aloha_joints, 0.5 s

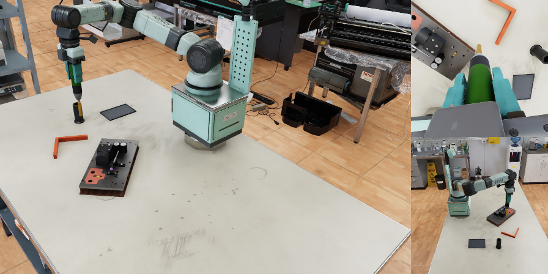R joints 71 72 99 93 108 -98 -162, 452 -251 328, 0 -1 -100, 10 -99 1, 36. Camera 1001 1020 933, -59 -60 -54, -74 68 5
[1.245, 1.264, 1.726, 1.620, 1.881, -1.705, -2.826, 0.38]

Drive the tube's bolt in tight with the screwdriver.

[1.098, 1.265, 1.774, 1.780, 1.912, -1.695, -2.837, 0.27]
